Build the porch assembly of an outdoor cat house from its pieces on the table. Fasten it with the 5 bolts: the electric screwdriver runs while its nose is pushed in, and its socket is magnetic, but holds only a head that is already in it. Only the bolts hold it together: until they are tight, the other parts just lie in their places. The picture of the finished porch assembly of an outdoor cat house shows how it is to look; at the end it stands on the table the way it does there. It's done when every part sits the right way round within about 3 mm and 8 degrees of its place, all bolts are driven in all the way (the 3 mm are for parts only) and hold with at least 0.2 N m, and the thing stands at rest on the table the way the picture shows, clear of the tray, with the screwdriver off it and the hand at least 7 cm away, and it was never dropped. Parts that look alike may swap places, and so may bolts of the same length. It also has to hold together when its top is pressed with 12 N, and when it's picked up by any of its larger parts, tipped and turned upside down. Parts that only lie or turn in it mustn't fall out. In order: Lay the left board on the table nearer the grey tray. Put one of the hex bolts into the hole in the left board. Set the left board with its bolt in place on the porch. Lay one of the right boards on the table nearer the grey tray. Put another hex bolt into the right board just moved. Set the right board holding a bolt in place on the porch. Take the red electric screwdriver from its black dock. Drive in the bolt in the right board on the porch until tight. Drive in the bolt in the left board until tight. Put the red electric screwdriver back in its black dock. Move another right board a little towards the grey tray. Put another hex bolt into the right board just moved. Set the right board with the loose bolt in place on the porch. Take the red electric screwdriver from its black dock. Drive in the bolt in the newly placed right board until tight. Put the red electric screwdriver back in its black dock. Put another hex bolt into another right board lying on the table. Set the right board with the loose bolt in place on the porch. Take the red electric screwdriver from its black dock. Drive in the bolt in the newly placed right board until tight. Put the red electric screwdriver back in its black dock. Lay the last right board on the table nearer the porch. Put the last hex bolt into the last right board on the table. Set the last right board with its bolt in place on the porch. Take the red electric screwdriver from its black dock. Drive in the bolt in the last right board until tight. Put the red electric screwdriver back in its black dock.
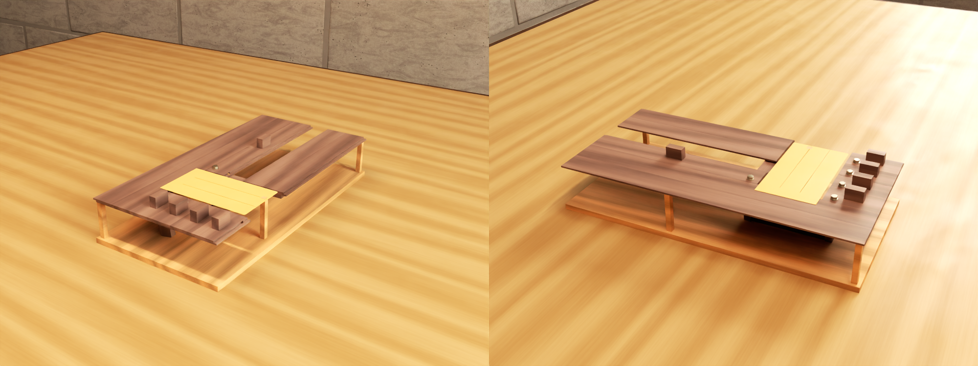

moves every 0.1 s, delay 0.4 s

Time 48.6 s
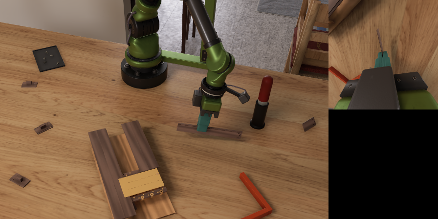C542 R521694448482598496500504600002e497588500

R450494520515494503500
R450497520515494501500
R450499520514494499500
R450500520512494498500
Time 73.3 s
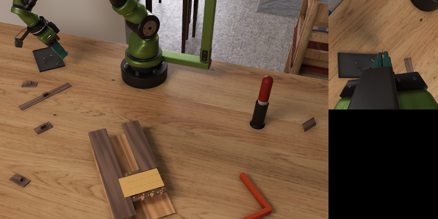C542 R407697540542589516564483425006e438597507

R513498494495472488500
R513498494495473487500
R511498495494473487500
R510499496494473487500
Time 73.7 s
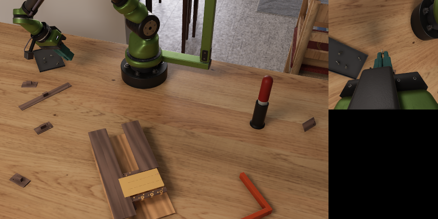C542 R413697536547584527585466459006e440595507

R510499497495473486500
R509498496495473486500
R508498496495473486500
R507498497495474486500
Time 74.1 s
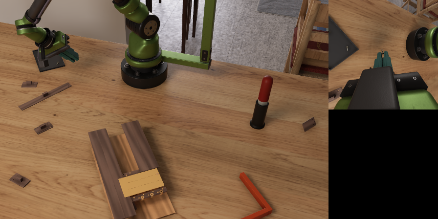C542 R419696533548577542584446504006e443594505

R506498497496474485500
R504499497497473485500
R504499497497473485500
R504498497497474485500
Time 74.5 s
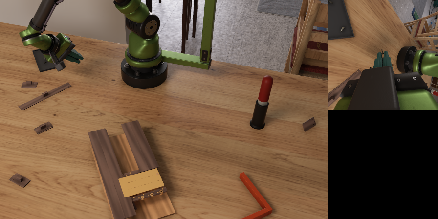C542 R422695532544571554565433535006e445593504

R502498496497474484500
R501499496498474484500
R500499496499474484500
R499499495499474484500
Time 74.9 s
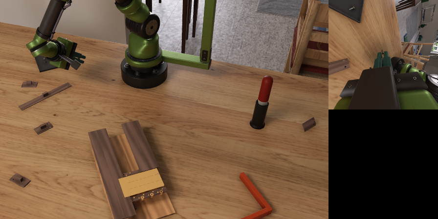C542 R425694531534565568525424560006e448593501

R498499495500474484500
R497499494500474484500
R498499493501474483500
R498500493502474483500e504499498
